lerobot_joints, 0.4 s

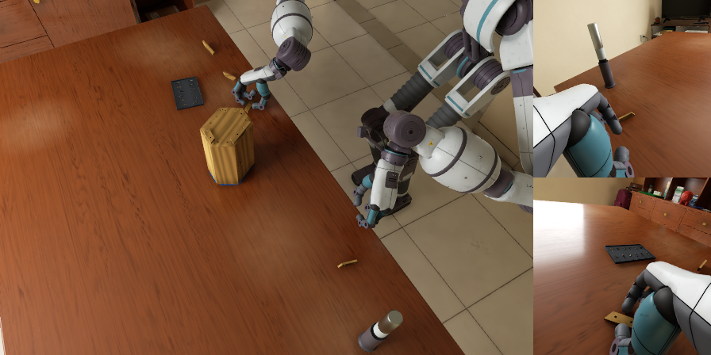R joints 71 44 -67 120 12 -94 118, 676 -146 0, 26 22 -94, 67 -74 2, 11, tips 24 36 133, 26 80 136, 9 55 92. L joints 28 50 -7 135 12 -105 104, 572 407 87, 32 -11 -94, -32 -95 0, 11, tips 24 -36 133, 26 -81 135, 8 -54 93. Torso joints 411. Base. Camera 994 772 1008, -21 -51 -83, -92 38 1
{"right_j1.pos": 70.7, "right_j2.pos": 44.1, "right_j3.pos": -67.3, "right_j4.pos": 120.2, "right_j5.pos": 12.2, "right_j6.pos": -94.2, "right_j7.pos": 118.5, "right_grip.pos": 9, "right_thumb_x.pos": 24.2, "right_thumb_y.pos": 36.1, "right_thumb_z.pos": 133.4, "right_index_x.pos": 26.1, "right_index_y.pos": 80.2, "right_index_z.pos": 135.6, "right_middle_x.pos": 8.9, "right_middle_y.pos": 54.6, "right_middle_z.pos": 92.4, "left_j1.pos": 28.4, "left_j2.pos": 50.1, "left_j3.pos": -7.1, "left_j4.pos": 135.2, "left_j5.pos": 12.1, "left_j6.pos": -104.9, "left_j7.pos": 104.3, "left_grip.pos": 10, "left_thumb_x.pos": 23.9, "left_thumb_y.pos": -35.9, "left_thumb_z.pos": 133.2, "left_index_x.pos": 26.0, "left_index_y.pos": -81.0, "left_index_z.pos": 135.1, "left_middle_x.pos": 8.5, "left_middle_y.pos": -54.2, "left_middle_z.pos": 92.8, "t1.pos": 411.2, "forward.pos": 0.0, "left.pos": 0.0, "turn_left.pos": 0.0}

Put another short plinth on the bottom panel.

{"right_j1.pos": 70.7, "right_j2.pos": 44.0, "right_j3.pos": -67.3, "right_j4.pos": 120.1, "right_j5.pos": 12.1, "right_j6.pos": -94.2, "right_j7.pos": 118.5, "right_grip.pos": 10, "right_thumb_x.pos": 24.0, "right_thumb_y.pos": 35.5, "right_thumb_z.pos": 134.0, "right_index_x.pos": 26.1, "right_index_y.pos": 80.2, "right_index_z.pos": 135.6, "right_middle_x.pos": 8.9, "right_middle_y.pos": 54.6, "right_middle_z.pos": 92.5, "left_j1.pos": 30.5, "left_j2.pos": 45.4, "left_j3.pos": -10.1, "left_j4.pos": 128.7, "left_j5.pos": 3.9, "left_j6.pos": -110.3, "left_j7.pos": 110.8, "left_grip.pos": 9, "left_thumb_x.pos": 23.9, "left_thumb_y.pos": -35.6, "left_thumb_z.pos": 133.2, "left_index_x.pos": 25.9, "left_index_y.pos": -81.0, "left_index_z.pos": 135.1, "left_middle_x.pos": 8.5, "left_middle_y.pos": -54.2, "left_middle_z.pos": 92.9, "t1.pos": 411.3, "forward.pos": 0.0, "left.pos": 0.0, "turn_left.pos": 0.0}
